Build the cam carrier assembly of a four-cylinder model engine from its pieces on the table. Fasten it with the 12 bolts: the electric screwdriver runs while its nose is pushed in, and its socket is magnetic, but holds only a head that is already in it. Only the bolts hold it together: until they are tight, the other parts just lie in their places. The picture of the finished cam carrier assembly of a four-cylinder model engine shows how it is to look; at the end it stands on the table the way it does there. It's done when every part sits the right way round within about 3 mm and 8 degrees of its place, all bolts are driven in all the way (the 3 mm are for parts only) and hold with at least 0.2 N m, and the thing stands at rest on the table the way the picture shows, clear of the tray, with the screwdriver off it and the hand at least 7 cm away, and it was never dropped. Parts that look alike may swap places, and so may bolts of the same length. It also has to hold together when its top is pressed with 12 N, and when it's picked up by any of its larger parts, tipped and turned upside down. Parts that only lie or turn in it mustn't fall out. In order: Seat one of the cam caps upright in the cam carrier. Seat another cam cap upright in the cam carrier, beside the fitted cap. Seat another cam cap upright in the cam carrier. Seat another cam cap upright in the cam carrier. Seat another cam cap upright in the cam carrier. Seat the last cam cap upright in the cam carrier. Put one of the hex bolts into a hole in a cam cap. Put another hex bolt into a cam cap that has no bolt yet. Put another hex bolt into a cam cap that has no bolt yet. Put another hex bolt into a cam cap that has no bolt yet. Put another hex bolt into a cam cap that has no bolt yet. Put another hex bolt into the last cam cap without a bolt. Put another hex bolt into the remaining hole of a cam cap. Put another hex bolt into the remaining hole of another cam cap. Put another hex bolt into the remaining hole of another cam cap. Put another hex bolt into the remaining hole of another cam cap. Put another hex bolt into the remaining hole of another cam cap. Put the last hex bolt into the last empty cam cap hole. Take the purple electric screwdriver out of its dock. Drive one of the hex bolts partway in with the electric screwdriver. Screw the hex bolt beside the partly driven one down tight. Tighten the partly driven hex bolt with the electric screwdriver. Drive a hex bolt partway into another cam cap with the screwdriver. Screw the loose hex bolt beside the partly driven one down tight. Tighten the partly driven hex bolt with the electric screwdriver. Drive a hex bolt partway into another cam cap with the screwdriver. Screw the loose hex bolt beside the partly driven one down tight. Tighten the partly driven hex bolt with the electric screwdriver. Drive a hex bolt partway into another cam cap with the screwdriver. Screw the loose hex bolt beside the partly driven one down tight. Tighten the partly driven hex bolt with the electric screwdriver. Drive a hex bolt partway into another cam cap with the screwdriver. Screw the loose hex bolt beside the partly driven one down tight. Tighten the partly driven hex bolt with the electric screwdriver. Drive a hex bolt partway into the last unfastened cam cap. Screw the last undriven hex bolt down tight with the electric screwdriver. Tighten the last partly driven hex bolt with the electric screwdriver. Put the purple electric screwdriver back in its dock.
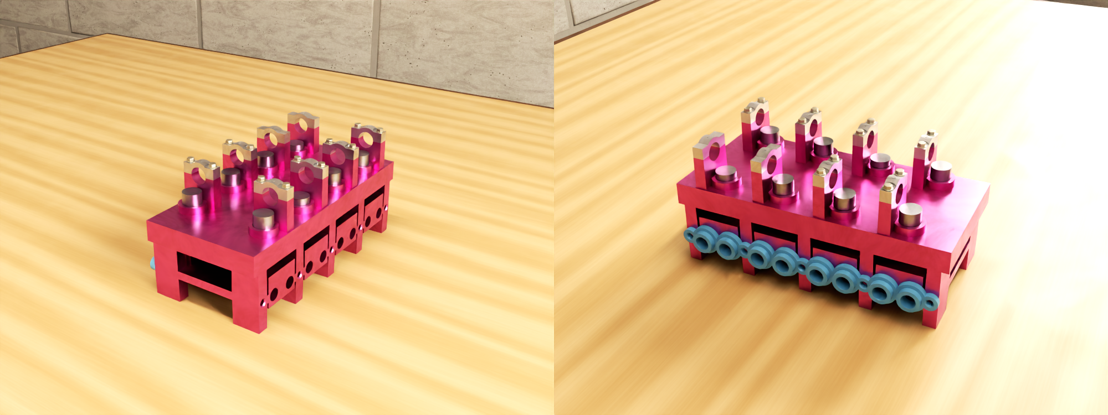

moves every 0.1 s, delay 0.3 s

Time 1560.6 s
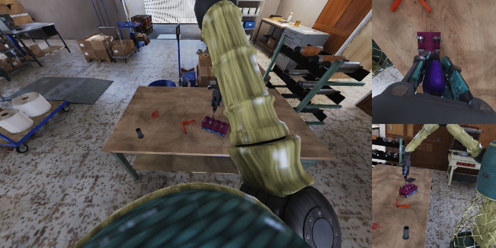C546 R562650446499600501570500572029e523507370 E473547

hold
hold
hold
hold
hold
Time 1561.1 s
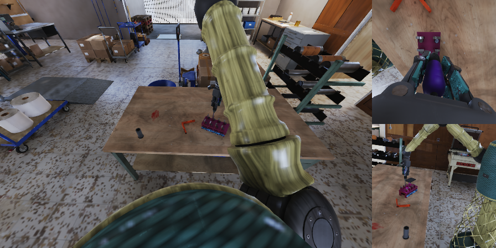C546 R562650446499600501570500572029e523507370 E473547

hold
hold
hold
hold
hold
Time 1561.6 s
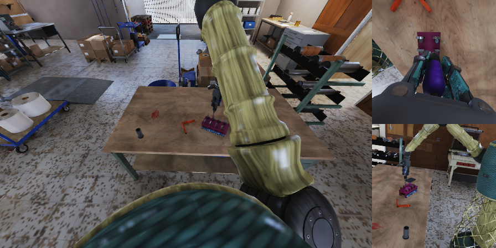C546 R562650446499600501570500572029e523507370 E473547

hold
hold
hold
R499505500
R499503500
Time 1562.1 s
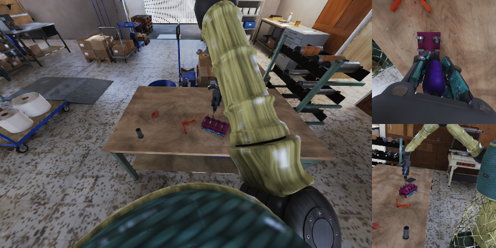C546 R562650446499600501570500572029e523507370 E473547

R499499499
R499493500
R500489502
R503487506
R505489509
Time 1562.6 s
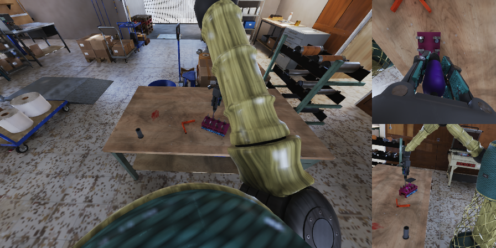C546 R562648446499600500570500572029e523506369 E473547

R506496510
R505501509
R503503505
R501502501
R500501499
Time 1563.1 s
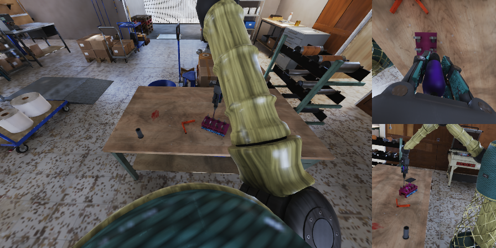C546 R564645450499600500570501572029e525507370 E473547

R499500499
R499501499
hold
R500500499
hold
